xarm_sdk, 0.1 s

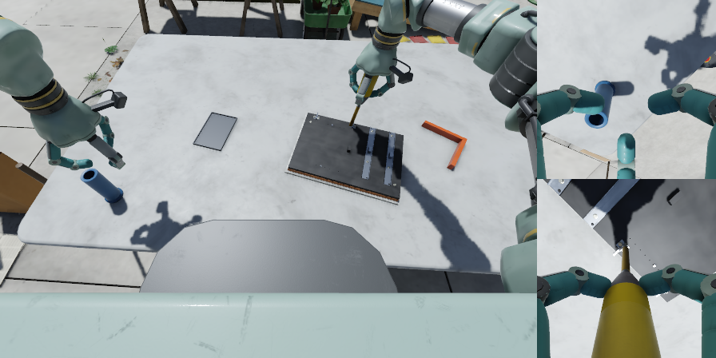R 636 -262 897, 0 1 -100, 3 100 1, 28, tips 0 -23 131, 21 9 131, -17 12 132. L 386 346 940, 0 0 -100, -47 -88 0, 44, tips 0 30 132, 26 -15 133, -26 -15 133. Base. Head 0 59. Camera 93 1 1341, 52 0 -85, 0 -100 0
right.set_servo_cartesian([636.2, -262.2, 896.6, 179.6, -0.1, 178.5])
right.set_gripper_position(168)
right.move_thumb(0.0, -23.4, 131.0)
right.move_index(20.8, 8.8, 131.3)
right.move_middle(-16.5, 11.7, 131.6)
left.set_servo_cartesian([385.8, 345.6, 939.9, 179.9, 0.0, -27.9])
left.set_gripper_position(264)
left.move_thumb(0.0, 29.8, 132.4)
left.move_index(26.2, -15.2, 132.7)
left.move_middle(-25.9, -15.2, 132.8)
base.move(0.0, 0.0, 0.0)
head.move(0.1, 58.5)

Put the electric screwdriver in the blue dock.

right.set_servo_cartesian([635.8, -263.6, 930.0, 179.5, 0.0, 178.5])
right.set_gripper_position(80)
right.move_thumb(-1.0, -2.5, 116.7)
right.move_index(-4.1, -0.2, 114.3)
right.move_middle(5.6, -8.8, 109.2)
left.set_servo_cartesian([386.9, 345.1, 939.8, 179.9, 0.1, -27.9])
left.set_gripper_position(262)
left.move_thumb(0.0, 29.7, 132.4)
left.move_index(26.3, -15.2, 132.7)
left.move_middle(-25.4, -15.2, 132.7)
base.move(0.1, 0.0, 0.0)
